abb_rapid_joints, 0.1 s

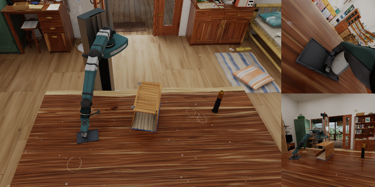R joints 59 84 45 5 -8, 466 -668 1, 1 -18 -98, 60 -79 15, 0, tips 18 39 106, 19 52 108, 7 43 69. Torso joints 666. Base. Camera 1321 -1146 1282, -44 57 -69, 79 62 1
MoveAbsJ [59.4,84.0,45.5,4.7,-8.2], vmax, fine, tool0;
g_MoveTo 0.0;
Set_thumb [17.8,39.4,106.4];
Set_index [19.1,52.2,108.2];
Set_middle [6.5,43.4,68.6];
Set_torso [666.1];
Set_base [0.0,0.0,0.0];

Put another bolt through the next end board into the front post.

MoveAbsJ [59.5,83.4,46.1,4.7,-8.3], vmax, fine, tool0;
Set_thumb [18.1,42.2,105.1];
Set_index [19.3,50.6,107.2];
Set_middle [6.6,43.3,69.2];
Set_base [0.2,0.0,0.0];
